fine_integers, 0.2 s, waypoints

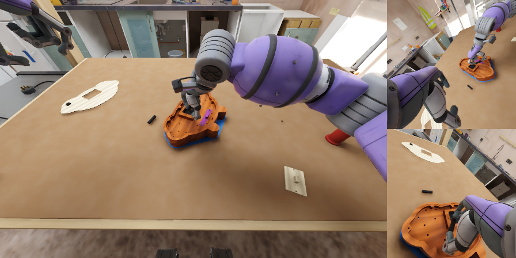R 534 9 837, -10 -4 -99, 90 43 -11, 22, tips 16 21 107, 17 72 108, 7 44 67, -10 42 59. L 479 292 1032, 0 0 -100, -77 64 0, 32, tips 16 -15 108, 16 -79 108, 6 -44 74, -10 -40 66. Base. Head 0 50. Camera 203 0 1147, 64 0 -77, 0 -100 0
53410,882,83725,-16443,-26035,1348,2242,1635,2061,10656,1655,7242,10772,669,4364,6685,-981,4190,5887,47946,29241,103199,13294,-28442,-40,3154,1591,-1455,10796,1599,-7865,10811,598,-4354,7382,-977,-4002,6583,0,0,0,0,8713

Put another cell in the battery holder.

54131,1172,83801,-18170,-24577,575,788,1656,2341,10570,1707,6885,10663,667,4365,6676,-977,4119,5891,47952,29251,103226,13296,-28442,-38,3149,1597,-1498,10752,1597,-7774,10820,599,-4354,7391,-955,-3981,6601,1,1,0,0,8709
